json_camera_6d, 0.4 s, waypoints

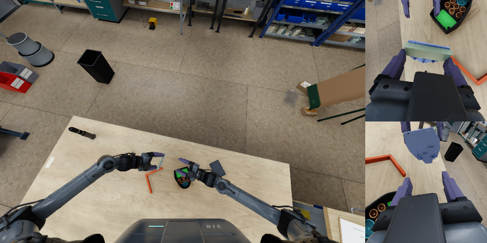R -21 282 786, -88 -25 41, 22 -97 -12, 68. L -154 249 768, 67 19 72, -44 88 19, 84. Base. Head 0 69. Camera 969, 0 -36 -93
{"right": {"position": [-0.021, 0.282, 0.786], "rotation": [-0.429, 0.019, -0.903, 0.219, -0.968, -0.125], "gripper": 0.068}, "left": {"position": [-0.154, 0.249, 0.768], "rotation": [0.596, 0.441, -0.671, -0.441, 0.878, 0.185], "gripper": 0.084}, "base": [0.000, 0.000, 0.000], "head": [0.001, 1.200]}

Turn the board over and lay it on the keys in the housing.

{"right": {"position": [-0.025, 0.257, 0.782], "rotation": [-0.202, 0.046, -0.978, 0.345, -0.931, -0.115], "gripper": 0.068}, "left": {"position": [-0.090, 0.237, 0.753], "rotation": [0.440, 0.285, -0.852, -0.363, 0.924, 0.121], "gripper": 0.070}, "base": [0.000, 0.000, 0.000], "head": [0.002, 1.200]}
